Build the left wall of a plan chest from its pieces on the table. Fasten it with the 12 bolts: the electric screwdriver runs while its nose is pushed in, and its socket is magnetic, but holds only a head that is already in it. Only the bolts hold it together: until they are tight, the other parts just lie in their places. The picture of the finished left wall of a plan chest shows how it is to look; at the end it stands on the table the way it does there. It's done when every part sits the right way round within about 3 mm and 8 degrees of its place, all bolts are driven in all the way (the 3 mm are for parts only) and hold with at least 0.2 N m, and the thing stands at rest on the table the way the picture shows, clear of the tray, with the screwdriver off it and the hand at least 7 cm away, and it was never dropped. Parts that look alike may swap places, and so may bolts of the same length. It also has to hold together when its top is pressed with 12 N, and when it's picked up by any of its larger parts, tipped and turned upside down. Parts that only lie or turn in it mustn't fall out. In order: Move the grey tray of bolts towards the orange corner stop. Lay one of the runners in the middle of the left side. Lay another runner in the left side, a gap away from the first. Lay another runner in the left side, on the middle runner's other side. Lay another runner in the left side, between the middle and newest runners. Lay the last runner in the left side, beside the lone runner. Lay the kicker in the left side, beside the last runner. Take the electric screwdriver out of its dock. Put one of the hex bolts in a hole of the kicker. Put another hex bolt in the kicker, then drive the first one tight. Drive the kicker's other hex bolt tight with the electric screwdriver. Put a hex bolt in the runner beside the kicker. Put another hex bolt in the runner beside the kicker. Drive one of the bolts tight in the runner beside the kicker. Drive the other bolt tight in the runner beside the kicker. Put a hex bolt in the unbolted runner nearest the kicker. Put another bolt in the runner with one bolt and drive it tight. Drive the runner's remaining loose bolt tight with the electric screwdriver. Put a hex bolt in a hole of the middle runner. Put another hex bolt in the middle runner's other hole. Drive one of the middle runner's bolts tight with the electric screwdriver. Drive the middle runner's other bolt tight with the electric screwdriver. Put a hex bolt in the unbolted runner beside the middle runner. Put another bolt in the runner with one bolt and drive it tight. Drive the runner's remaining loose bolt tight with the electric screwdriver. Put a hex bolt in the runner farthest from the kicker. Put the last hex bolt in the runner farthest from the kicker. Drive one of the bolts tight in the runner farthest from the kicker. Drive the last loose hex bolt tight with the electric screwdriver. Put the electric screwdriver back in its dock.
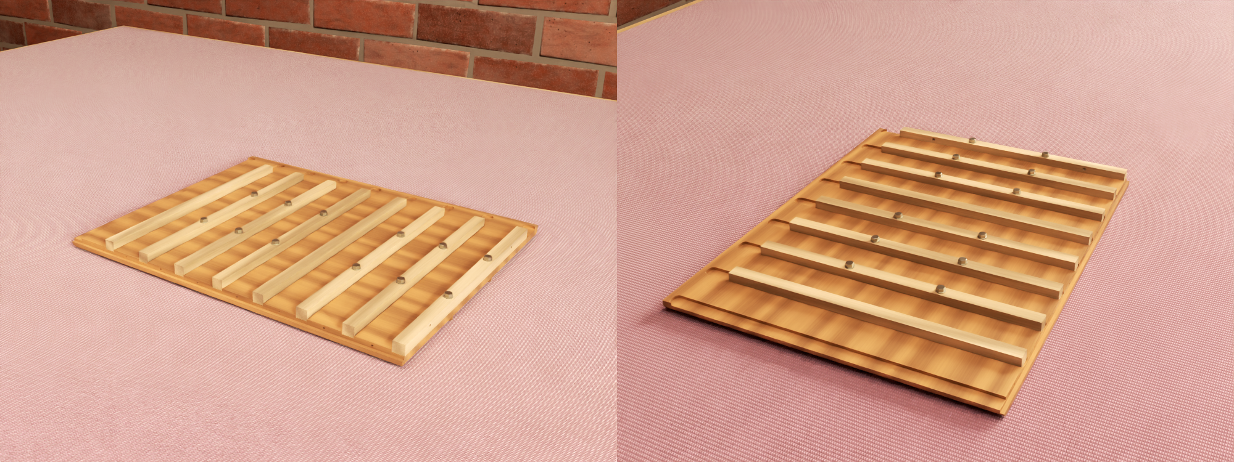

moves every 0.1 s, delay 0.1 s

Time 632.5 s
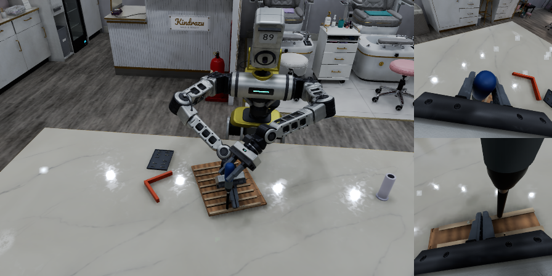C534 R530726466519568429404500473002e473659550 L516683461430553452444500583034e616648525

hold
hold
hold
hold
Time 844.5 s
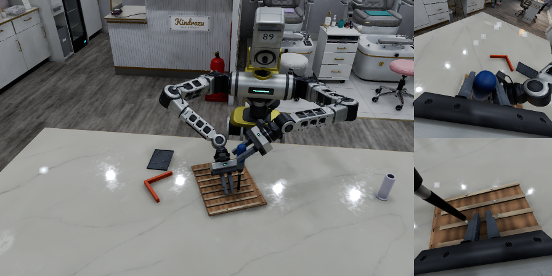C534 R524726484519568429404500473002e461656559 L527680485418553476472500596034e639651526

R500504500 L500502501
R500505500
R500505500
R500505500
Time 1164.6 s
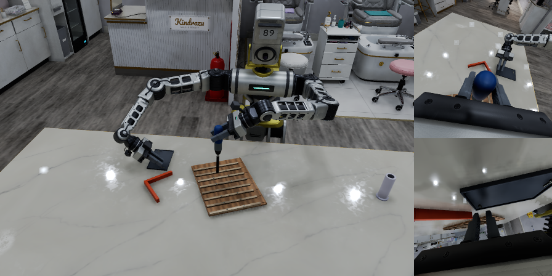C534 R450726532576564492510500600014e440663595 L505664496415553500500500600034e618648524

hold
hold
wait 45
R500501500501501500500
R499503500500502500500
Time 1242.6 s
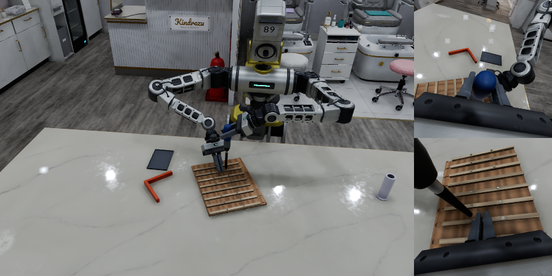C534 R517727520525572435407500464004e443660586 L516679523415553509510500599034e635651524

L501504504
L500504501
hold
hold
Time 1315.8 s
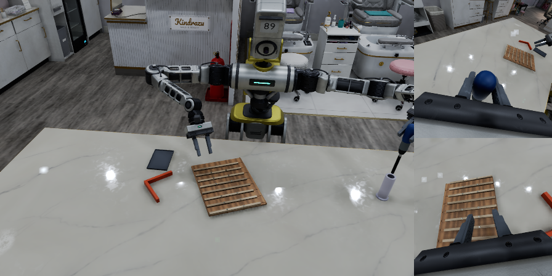C534 R499700514525573436407500464040e438648603 L678656484426552457450500586034e691650571

L500513501
L500518501
L500523501
L500528501
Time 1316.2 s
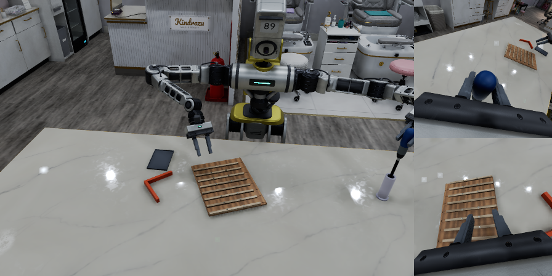C534 R499700514525573436407500464040e438648603 L678663484426552457450500586034e692652573

L500531500
L500530499
L501525499
L501519500
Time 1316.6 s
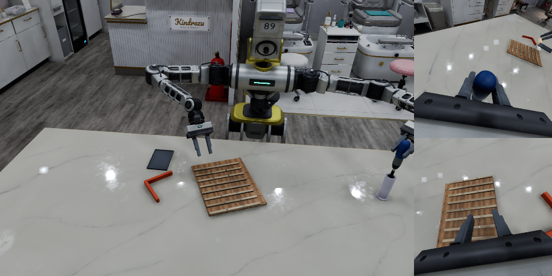C534 R499700514525573436407500464040e438648603 L678675484426552457450500586034e693653575

L501513501
L500508501
L500504501
hold
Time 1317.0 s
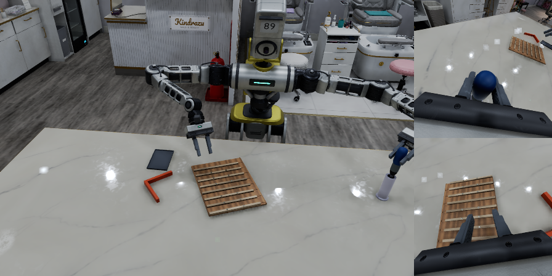C534 R499700514525573436407500464040e438648603 L678682484426552457450500586034e693654575

hold
L500499500
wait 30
L500501501
L500503501
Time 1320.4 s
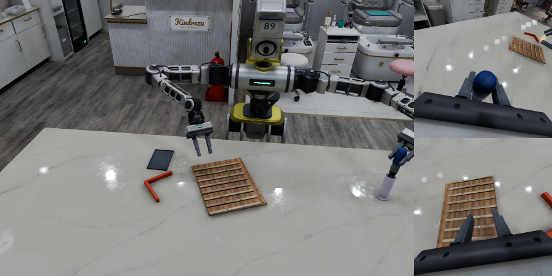C534 R499700514525573436407500464040e438648603 L678682484426552457450500586034e693654575

L500503501
L500503500
L500504500
L499505500
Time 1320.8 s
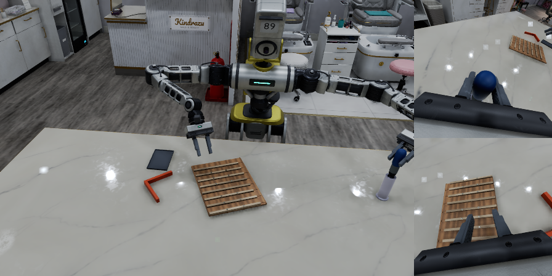C534 R499700514525573436407500464040e438648603 L678684485426553457450500586034e693654575

L499505500
L500504501
L500504501
L500503500
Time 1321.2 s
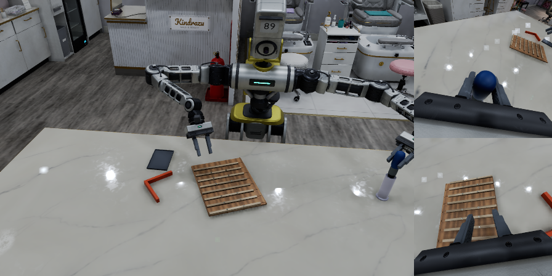C534 R499700514525573436407500464040e438648603 L678686484426552457450500586034e693655576

hold
hold
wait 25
L499502501500500500540
L499502501500500500540
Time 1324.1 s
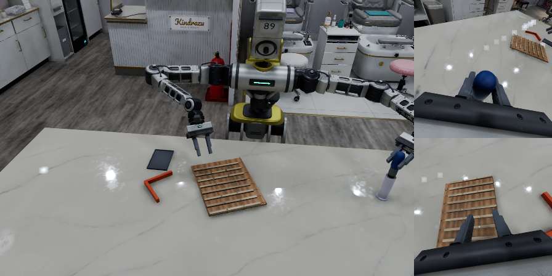C534 R499700514525573436407500464040e438648603 L678687485427552457450500586045e693655576

L500501500501500500530
hold
L500499499
hold
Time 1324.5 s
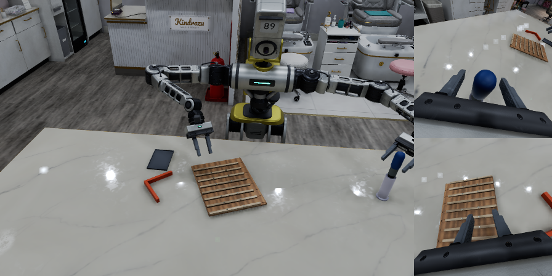C534 R499700514525573436407500464040e438648603 L678687485427553457450500586075e693655575

hold
L502499501
L505497502
L510493505
L515489508
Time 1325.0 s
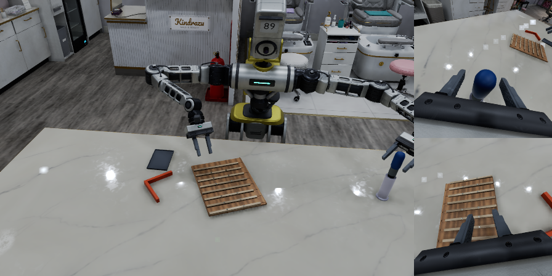C534 R499700514525573436407500464040e438648603 L679686485426553458450499586075e693654576

L521485511
L526482513
L525481514
L522483514
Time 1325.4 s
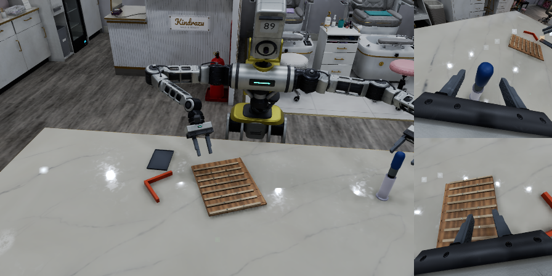C534 R499700514525573436407500464040e438648603 L689679490427553457449500586075e693653576

L516488511
L510493507
L505497503
L501499501
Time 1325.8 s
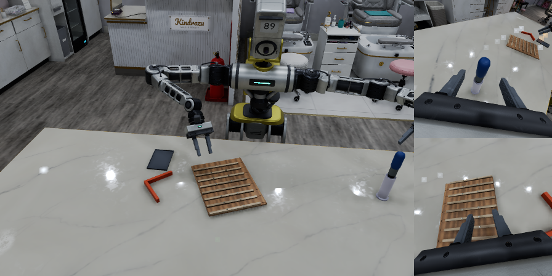C534 R499700514525573436407500464040e438648603 L695674495427553457450500586075e693653576

hold
hold
hold
hold
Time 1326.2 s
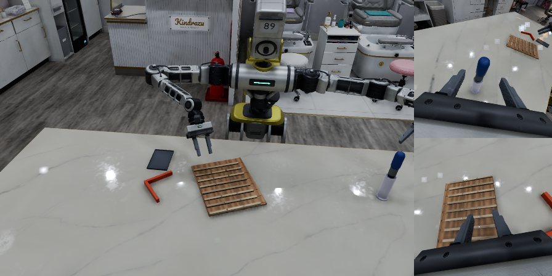C534 R499700514525573436407500464040e438648603 L695674495426553457450500586075e693653576

hold
hold
hold
hold
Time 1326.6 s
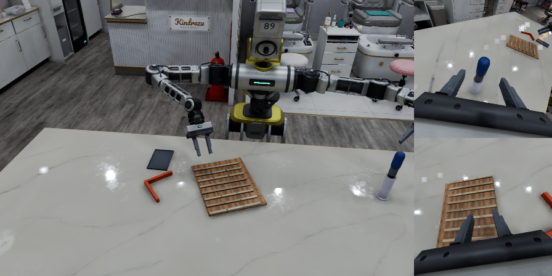C534 R499700514525573436407500464040e438648603 L695674495427553457450500586075e693653576

hold
hold
hold
hold
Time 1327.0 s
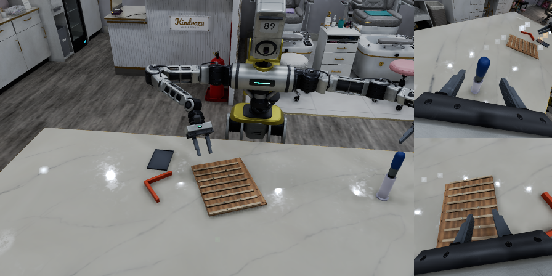C534 R499700514525573436407500464040e438648603 L695674495427553457450500586075e693653576

done
